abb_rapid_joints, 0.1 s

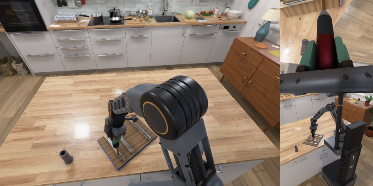R joints -34 23 116 22 44 70, 369 264 221, -16 21 -97, -80 -60 0, 34. Torso joints 555. Base. Camera 23 161 829, 73 -5 -68, -7 -100 0
MoveAbsJ [-33.7,23.4,115.5,21.9,43.8,70.3], vmax, fine, tool0;
g_MoveTo 34.5;
Set_torso [555.4];
Set_base [0.0,0.0,0.0];

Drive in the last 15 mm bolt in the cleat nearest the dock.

MoveAbsJ [-33.5,23.7,115.6,22.0,43.5,70.0], vmax, fine, tool0;
g_MoveTo 0.0;
